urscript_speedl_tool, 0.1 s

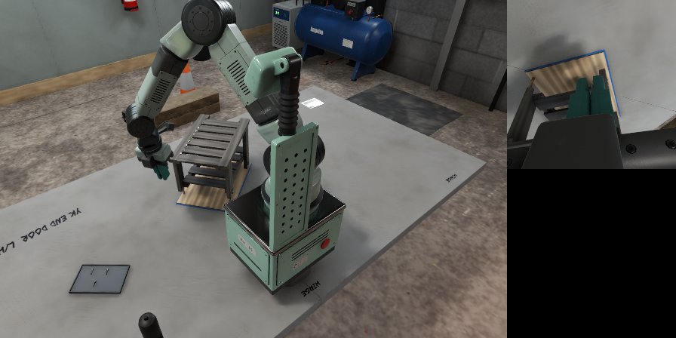R -297 686 861, 7 98 18, -95 1 32, 6. Camera 1644, -1 61 79, 100 2 0

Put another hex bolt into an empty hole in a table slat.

speedl(in_tool([-0.160, -0.024, -0.066, 0.03, -0.38, 0.11]), a=5)
rq_move(255)
